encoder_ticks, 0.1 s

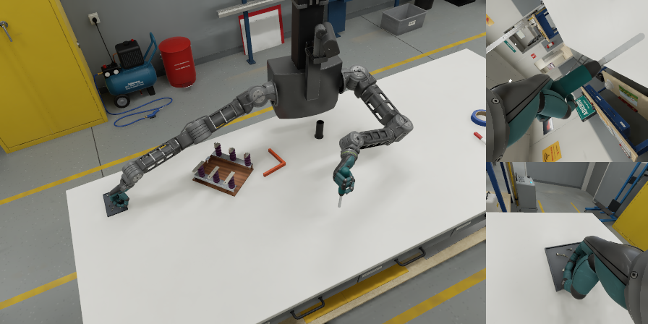R joints 33 70 6 24 25 -61 70, 299 -983 -2, 30 -6 -95, -47 -88 -10, 0, tips 18 38 106, 19 51 107, 6 44 66, -10 42 59. L joints 67 21 -62 100 12 -49 -36, 680 -35 260, 99 14 -10, -14 99 7, 0, tips 36 -62 103, 20 -35 71, 6 -34 71, -9 -31 65. Torso joints 178. Base. Camera 1471 -523 1340, -69 8 -71, 20 98 -8
2420,2843,2119,2324,2337,1358,2840,0,18,38,106,19,51,107,6,44,66,-10,42,59,2815,2291,1338,3183,2182,1492,1638,0,36,-62,103,20,-35,71,6,-34,71,-9,-31,65,178,0,0,2048

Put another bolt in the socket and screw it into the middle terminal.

2410,2844,2124,2334,2340,1351,2846,0,18,41,105,19,49,106,6,44,66,-10,41,59,2817,2291,1339,3182,2188,1490,1636,0,35,-64,102,21,-44,56,5,-45,56,-9,-41,55,178,0,0,2048
